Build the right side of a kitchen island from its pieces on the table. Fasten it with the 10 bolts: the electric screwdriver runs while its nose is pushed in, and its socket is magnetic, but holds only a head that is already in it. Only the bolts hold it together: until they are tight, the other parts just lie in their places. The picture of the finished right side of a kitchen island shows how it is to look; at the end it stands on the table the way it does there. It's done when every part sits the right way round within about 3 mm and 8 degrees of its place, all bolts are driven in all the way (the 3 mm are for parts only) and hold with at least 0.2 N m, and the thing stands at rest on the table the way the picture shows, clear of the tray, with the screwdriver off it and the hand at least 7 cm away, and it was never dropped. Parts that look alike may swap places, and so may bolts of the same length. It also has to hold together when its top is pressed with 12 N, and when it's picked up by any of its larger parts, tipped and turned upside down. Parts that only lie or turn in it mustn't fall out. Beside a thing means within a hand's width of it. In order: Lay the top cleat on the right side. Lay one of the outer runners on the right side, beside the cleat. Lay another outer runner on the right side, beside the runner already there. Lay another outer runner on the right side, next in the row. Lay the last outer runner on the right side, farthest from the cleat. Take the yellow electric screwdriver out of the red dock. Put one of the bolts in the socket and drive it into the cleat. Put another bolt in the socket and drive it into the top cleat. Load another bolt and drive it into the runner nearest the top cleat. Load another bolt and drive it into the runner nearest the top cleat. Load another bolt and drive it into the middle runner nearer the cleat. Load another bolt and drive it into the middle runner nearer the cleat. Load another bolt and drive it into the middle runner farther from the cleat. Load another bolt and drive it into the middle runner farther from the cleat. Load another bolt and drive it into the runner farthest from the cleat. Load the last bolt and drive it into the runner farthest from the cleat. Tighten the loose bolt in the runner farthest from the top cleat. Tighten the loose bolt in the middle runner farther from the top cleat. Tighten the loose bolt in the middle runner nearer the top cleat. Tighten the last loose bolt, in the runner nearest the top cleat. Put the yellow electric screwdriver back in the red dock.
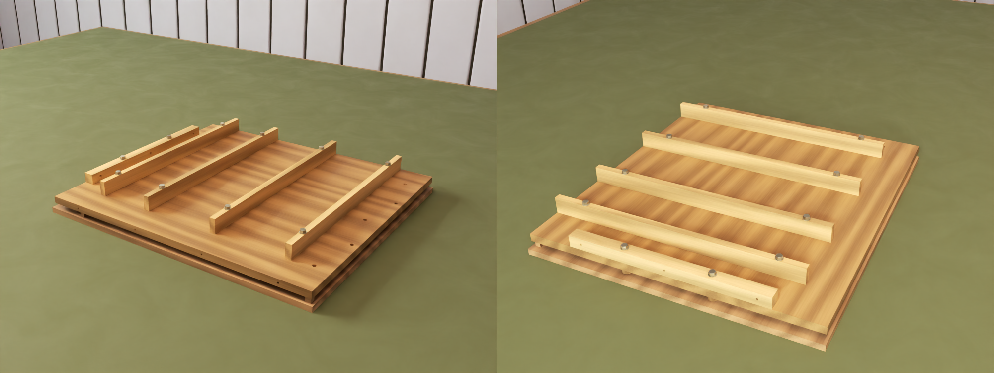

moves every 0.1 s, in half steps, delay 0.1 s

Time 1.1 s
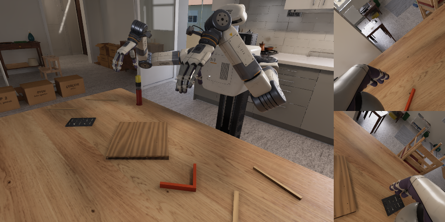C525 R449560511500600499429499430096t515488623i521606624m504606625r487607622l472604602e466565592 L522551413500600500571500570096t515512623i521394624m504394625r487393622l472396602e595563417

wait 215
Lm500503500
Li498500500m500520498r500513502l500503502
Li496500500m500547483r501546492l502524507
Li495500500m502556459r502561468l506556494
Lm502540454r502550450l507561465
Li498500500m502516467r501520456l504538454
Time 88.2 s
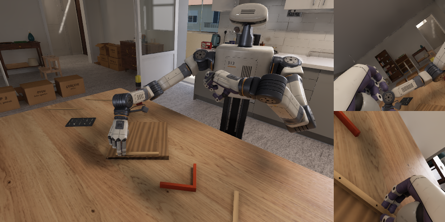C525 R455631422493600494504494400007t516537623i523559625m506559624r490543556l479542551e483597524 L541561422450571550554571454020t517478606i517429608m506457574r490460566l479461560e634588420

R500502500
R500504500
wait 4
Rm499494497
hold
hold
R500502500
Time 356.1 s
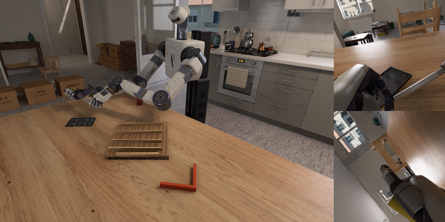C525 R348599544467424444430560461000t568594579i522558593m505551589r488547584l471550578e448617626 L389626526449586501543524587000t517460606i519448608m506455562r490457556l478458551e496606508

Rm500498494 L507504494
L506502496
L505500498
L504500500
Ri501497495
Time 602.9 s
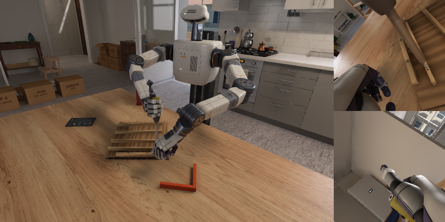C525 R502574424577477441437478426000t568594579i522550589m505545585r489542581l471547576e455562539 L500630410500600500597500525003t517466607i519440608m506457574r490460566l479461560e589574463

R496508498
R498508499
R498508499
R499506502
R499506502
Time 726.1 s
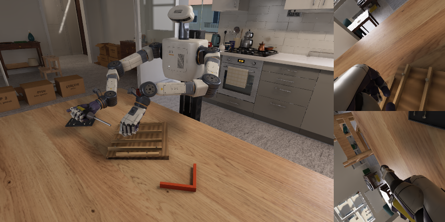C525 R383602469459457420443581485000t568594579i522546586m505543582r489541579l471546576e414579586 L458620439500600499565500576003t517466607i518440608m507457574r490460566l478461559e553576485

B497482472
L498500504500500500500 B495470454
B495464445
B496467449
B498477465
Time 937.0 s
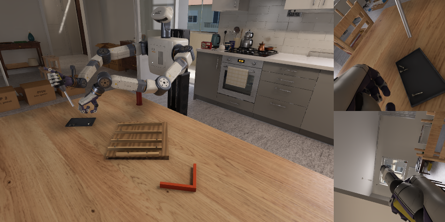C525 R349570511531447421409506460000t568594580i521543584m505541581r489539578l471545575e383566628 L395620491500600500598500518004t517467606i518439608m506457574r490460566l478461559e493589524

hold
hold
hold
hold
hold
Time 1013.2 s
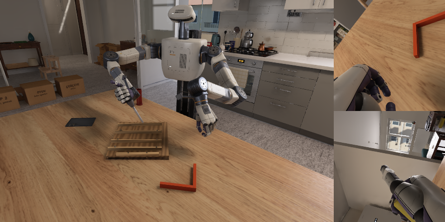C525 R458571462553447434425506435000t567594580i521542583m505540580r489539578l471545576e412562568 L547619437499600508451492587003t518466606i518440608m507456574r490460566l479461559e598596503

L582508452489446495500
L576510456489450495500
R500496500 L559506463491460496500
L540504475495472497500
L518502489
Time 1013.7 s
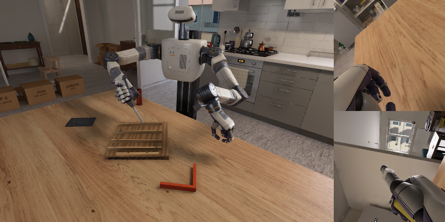C525 R458571462553447434425506435000t567594580i521542583m505540580r489539578l471545576e412563568 L564621427500600501421499561003t518466606i518440608m507456574r490460566l479461559e598595501

L506500496498496499500
hold
hold
hold
hold
B497493491
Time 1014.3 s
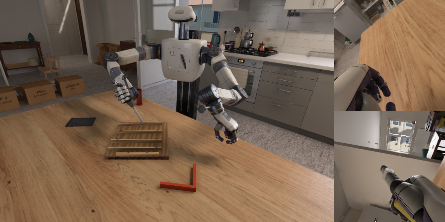C525 R458571462553447434425506435000t567594580i521542583m505540580r489539578l471545576e412563568 L566621426500600500419500558003t518466606i518440608m507456574r490460566l479461559e598595501

B492480475
B488466457
B486457448
B487457449
B492467461
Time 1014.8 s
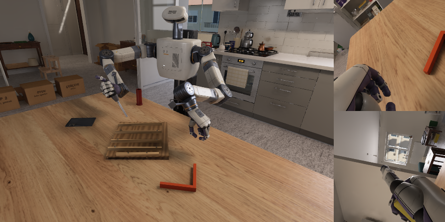C525 R425571487543447427416507446000t567594580i521542582m505540580r489539578l471545576e395563599 L526620436501600500428501569003t518466606i518440608m507456574r490460566l479461559e570595506

B497484479
B498490485
B496481475
B494465458
B494455447
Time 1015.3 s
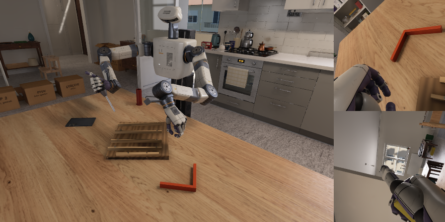C525 R407571503536448423411506454000t567594580i521542582m505540580r489539578l471545576e385563619 L502622443499600500435499576003t518466606i518440608m507456574r490460566l479461559e550595510

B496456448
B498468462
B499484481
B499489486
B500479474
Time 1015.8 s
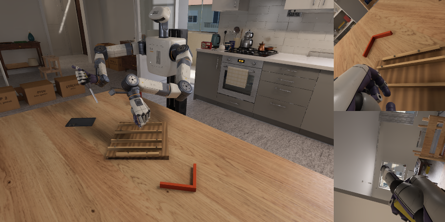C525 R380571530527448419407506465000t567594580i521542582m505540580r489539578l471545576e374562646 L468621458500600500445500583003t518466606i518440608m507456574r490460566l479461559e524595518

B501464456
B502455446
B503457449
B503470465
B502486482
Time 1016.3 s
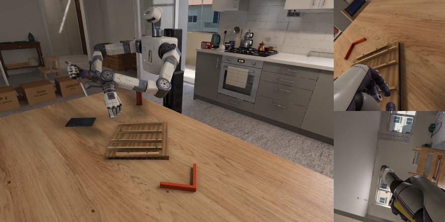C525 R348571566513447416402507481000t567594580i521542582m505540580r489539578l471545576e362563680 L424620481501600499459501591003t518466606i518440608m507456574r490460566l479461559e490595530

B502489485
R507498490502500501500 B504478472
R496500505 B507463454
B509455445
B510459450
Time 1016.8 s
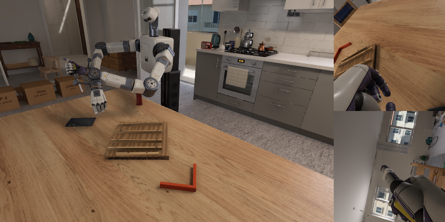C525 R330571592503448415400506493000t567594580i521542582m505540580r489539578l471545576e357563705 L395621499500600500470500595003t518466606i518440608m507456574r490460566l479461559e466595541

B509473467
hold
hold
R509494491
hold
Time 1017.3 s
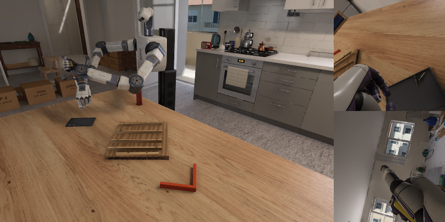C525 R322571605499448415400506498000t567594580i521542582m505540580r489539578l471545576e354562717 L381621509500600500475500597003t518466606i518440608m507456574r490460566l479461559e454595547

hold
hold
hold
hold
hold
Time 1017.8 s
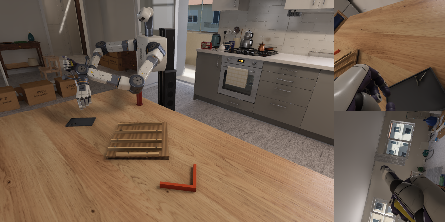C525 R321571606499448415400506498000t567594580i521542582m505540580r489539578l471545576e354562717 L380621509500600500475500597003t518466606i518440608m507456574r490460566l479461559e454595547

hold
hold
hold
hold
hold
hold
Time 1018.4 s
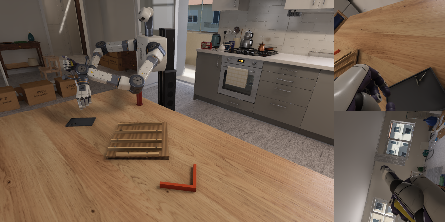C525 R321571606499448415400506498000t567594580i521542582m505540580r489539578l471545576e354562717 L380621509500600500475500597003t518466606i518440608m507456574r490460566l479461559e454595547

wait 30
L498500499t500501500
L492510490498500499500t499500500
L480524476t500499500
L463544461494502499500t500499500
L450556451492502498500t500501500
L447564449492502498500t500498499i500502499
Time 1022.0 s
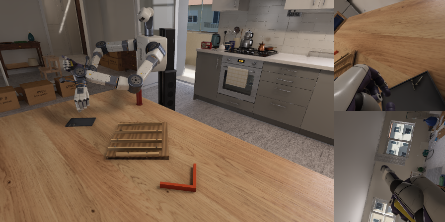C525 R321571606498448415400506498000t567594580i521542582m505540580r489539578l471545576e354562717 L375626504501600497476503597003t517466606i518440608m507456574r490460566l479461559e448594549

L450564451494502499500t501496498i501504498m500500497r500500497l500500497
R500498500 L466558464494502499500t501495498i501505498l501500497
L482544481t500501501i500499501m500500501r500500501l500500501
L494526493i499497502r500500502l500500502
hold
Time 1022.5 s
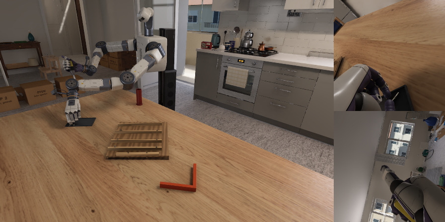C525 R321571606498448415400506498000t567594580i521542582m505540580r489539578l471545576e354562717 L367640495502600494477507597000t518463605i519443607m507456573r490460565l479461558e438592555

L503502499499500502500r500500501l500500501
L502500501
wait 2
L500500500
L500502500
hold
L500504500
L499504502
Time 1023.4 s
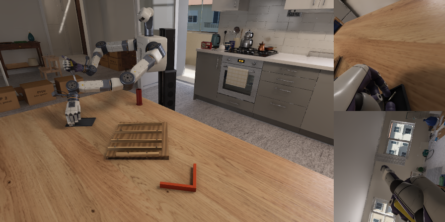C525 R321571606499448415400506498000t567594580i521542582m505540580r489539578l471545576e354562717 L367641495501600493477507597002t517466607i518441608m507456574r490460566l479461560e438592555

L500504504
L498504508
L498502510
L498502510
hold
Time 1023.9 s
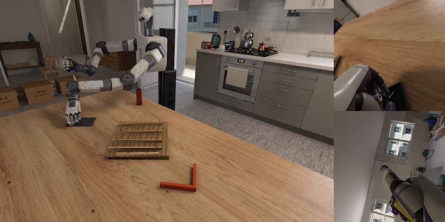C525 R321571606499448415400506498000t567594580i521542582m505540580r489539578l471545576e354563717 L366641497501600493477507597002t518465606i518440608m507456574r490460566l479461560e438593555

Lt500499500i500501500
L500502500t500497498i500504498m500500499r500499498l500500498
Lt501494497i501506497m500500497r500500497
L500498500l501500497
L500502500m500500497r500500497l501499497
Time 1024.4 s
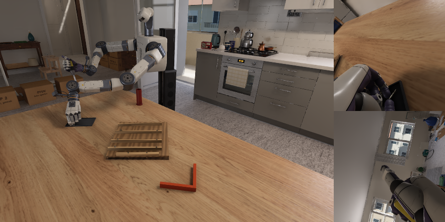C525 R321571606499448415400506498000t567594580i521542582m505540580r489539578l471545576e354562717 L366641497502600493477507597000t518461604i519444606m507456572r490460564l479461558e438593555

Lt500497499m500500497r500500497
L503504499i501504499m500500497r500500497l500500498
Lm500500497r500500497l500500498
Lt500498499i500503499m500500497l500500498
L500504500t500499500i500501500m500500497r500499497l500499498
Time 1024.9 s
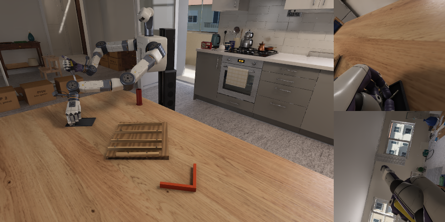C525 R321571606499448415400506498000t567594580i521542582m505540580r489539578l471545576e354562717 L367641497501600493477507597000t518461605i519444607m507456567r490460559l479460554e438593555

Lm500500499r500500499l500500499
Lt500499500i501500500m500500502r500500501l500500501
Lm500500502
hold
Li499501500m499500507r499500506l500501505
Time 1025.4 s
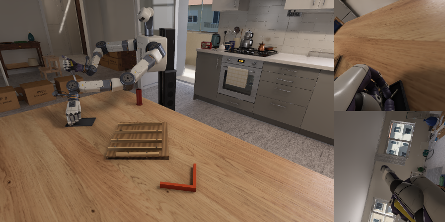C525 R321571606499448415400506498000t567594580i521542582m505540580r489539578l471545576e354562717 L367641497501600493477507597000t518461605i520444607m507456568r491460560l479460554e438593555

Lt500498499i499503499m500500504r499500504l500501504
Lt500495498i500505498m500500499r500499500l500499500
Lm500500497r500500497l501499497
Lm500500497r500500497
Lm500500497r500500497l501499498
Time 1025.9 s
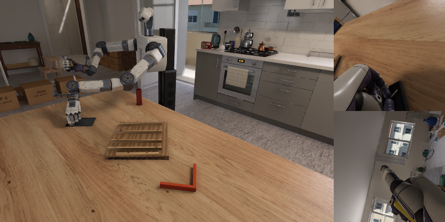C525 R321571606499448415400506498000t567594580i521542582m505540580r489539578l471545576e354562717 L366641497501600493477507597000t517461605i519444607m506456569r490460561l479460555e438593555

Ll500500498
Lm500500497r500499497l500500498
Lm500500497l500500498
Lr500499498e480540548
Lm500499498l500499499
Lt501495498i501506497r500499499l500499499
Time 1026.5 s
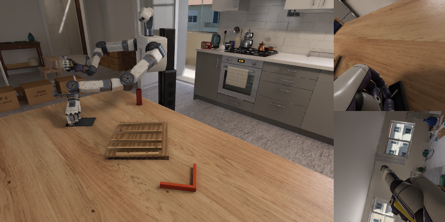C525 R321571606499448415400506498000t567594580i521542582m505540580r489539578l471545576e354562717 L366641497501600493478507597000t517461605i519444607m507456564r490459557l479459552e436597560

Lm500499499
Lr499499499
Lr499499499
hold
hold
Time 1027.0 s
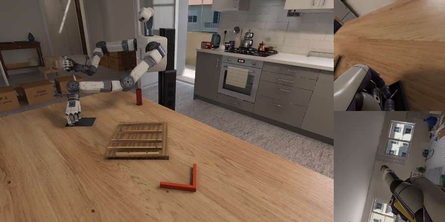C525 R321571606499448415400506498000t567594580i521542582m505540580r489539578l471545576e354562717 L366641497501600493477507597000t518461606i519445607m507455563r490457556l478458551e436598561

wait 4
L503498499
L503490499
L501478503500504500500
L501466507502512501500i501505497
L505470513503526499500
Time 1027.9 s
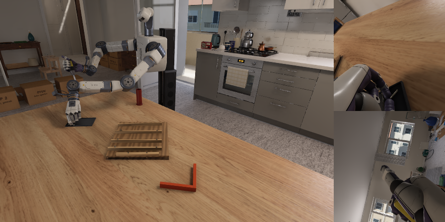C525 R321571606499448415400506498000t567594580i521542582m505540580r489539578l471545576e354562717 L366639497501600493479507597000t518461606i519445607m507455563r489457556l478458551e437599560

L511484518504544500500
L512498526504556500500
L516500527504560500500
L500500500500500500500
hold
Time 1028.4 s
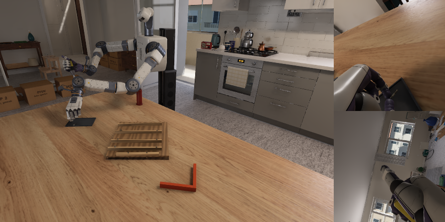C525 R320571606498448415400506498000t567594580i521542582m505540580r489539578l471545576e354562717 L367636500500600495500505600000t518461606i519445607m507455563r489457556l478458551e444603558

hold
hold
L503500499
hold
hold
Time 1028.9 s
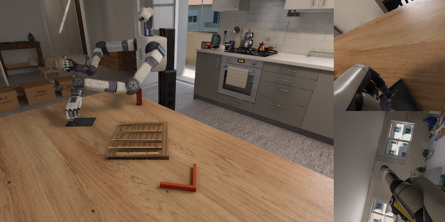C525 R320571606498448415400506498000t567594580i521542582m505540580r489539578l471545576e354562717 L367635500500600494500506600000t518461606i519445607m507455563r489457556l478458551e444603558

R503496499
hold
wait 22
Lt500495498
hold
hold
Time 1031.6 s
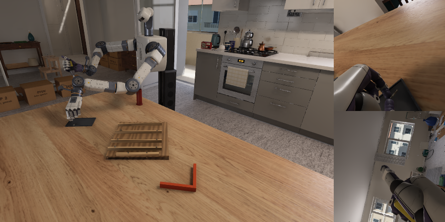C525 R320571606498448415400506498000t567594580i521542582m505540580r489539578l471545576e354562717 L367635500500600494500506600000t518461606i519445607m507455563r489457556l478458551e444603558

hold
hold
hold
hold
hold
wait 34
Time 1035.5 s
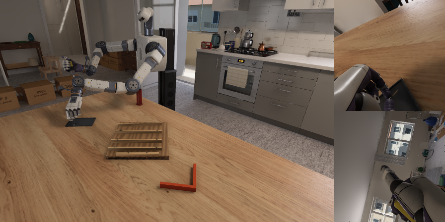C525 R320571606498448415400506498000t567594580i521542582m505540580r489539578l471545576e354562717 L367635500500600494500506600000t518461606i519445608m507455563r489457556l478458551e444603558

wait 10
Le504492491
Le511482476
Le516470466
L501498498e518464462
Le515462463
Le513462466
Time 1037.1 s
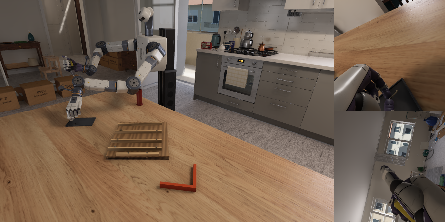C525 R321571606499448415400506498000t567594580i521542582m505540580r489539578l471545576e354563717 L368635500500600494500506600000t518461606i519445608m507455563r489457556l478458551e448596551

Le512460470
Le509458471
Le508456473
Le505456476
Le503458479
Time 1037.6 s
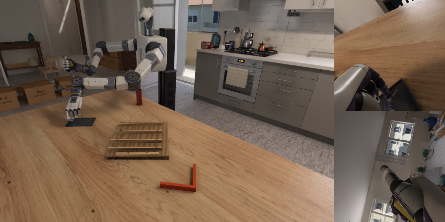C525 R321571606499448415400506498000t567594580i521542582m505540580r489539578l471545576e354562717 L367635500500600494500506600000t518461606i519445608m507455563r489457556l478458551e450586544

hold
hold
hold
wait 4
L502496501
L502484501
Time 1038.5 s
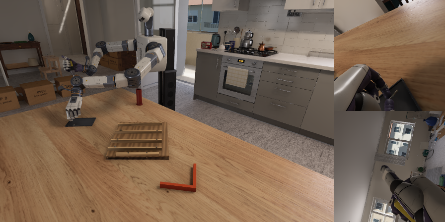C525 R321571606499448415400506498000t567594580i521542582m505540580r489539578l471545576e354563717 L367635500500600494500506600000t518461606i519445608m507455563r489457556l478458551e450583543

L502474501
L500470500
L500476500
hold
hold
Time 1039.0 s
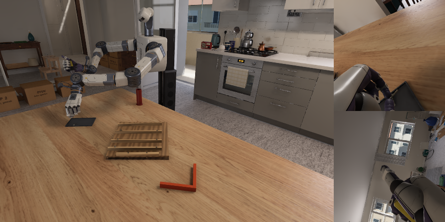C525 R321571606499448415400506498000t567594580i521542582m505540580r489539578l471545576e354563717 L368630500500600494500506600000t518461606i519445608m507455563r489457556l478458551e450582542

hold
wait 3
R502498501 L502498501 B498503500
B495512500
B491525500
B487537500
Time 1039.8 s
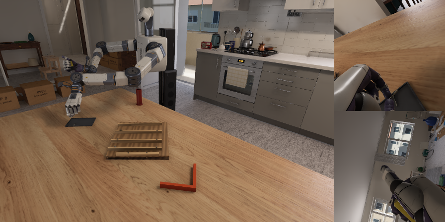C525 R322571605498447415400506498000t567594580i521542582m505540580r489539578l471545576e357563714 L369629499500600494500506600000t518461606i519445608m507455563r489457556l478458551e454582538

B483548500
B480556499
B478561499
B477563499
B477563500
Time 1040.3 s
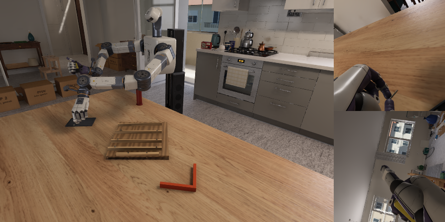C525 R343571584498448415400506498000t567594580i521542582m505540580r489539578l471545576e378563693 L389630478500600494500506600000t518461606i519445608m507455563r489457556l478458551e475582517

B478559500
B481553500
B484544499
B487534500
B492522500
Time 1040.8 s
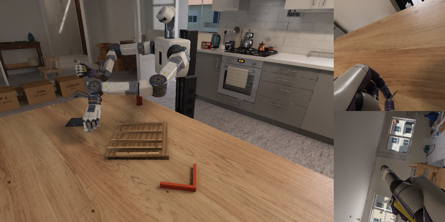C525 R364571563498448415400506498000t567594580i521542582m505540580r489539578l471545576e398563673 L410630457500600495500505600000t518461606i519445608m507455563r489457556l478458551e494582497

B497511500
hold
hold
hold
hold
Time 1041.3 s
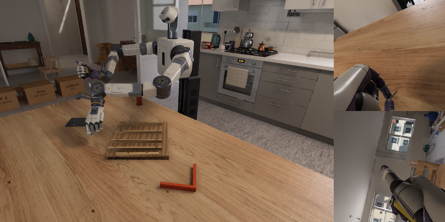C525 R366571560498448415400506498000t567594580i521542582m505540580r489539578l471545576e400563671 L413630454500600494500506600000t518461606i519445608m507455563r489457556l478458551e496582495

hold
hold
hold
hold
hold
